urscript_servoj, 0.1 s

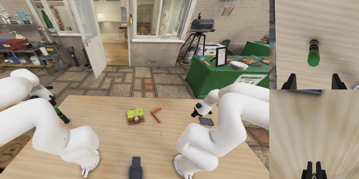R joints -32 12 -3 123 16 66 49, 413 -516 104, -13 39 -91, -99 4 16, 6. L joints -22 -6 -28 114 -3 71 -42, 339 683 281, 0 1 -100, 12 -99 -1, 60. Camera -76 4 816, 75 4 -66, 5 -100 0
servoj([-0.5571, 0.2043, -0.0589, 2.1505, 0.2816, 1.1473, 0.8626]) # right
rq_move(238) # right
servoj([-0.3914, -0.1050, -0.4827, 1.9898, -0.0558, 1.2406, -0.7359]) # left
rq_move(84) # left

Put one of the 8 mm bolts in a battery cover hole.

servoj([-0.5644, 0.1714, -0.0120, 2.1911, 0.3577, 1.1923, 0.5767]) # right
rq_move(255) # right
